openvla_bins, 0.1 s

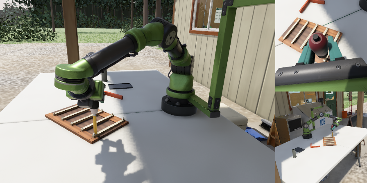R -139 21 632, 4 24 97, 100 4 -5, 35. Camera 382, 2 -94 -33

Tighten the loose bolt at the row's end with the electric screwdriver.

128 127 128 128 128 128 68
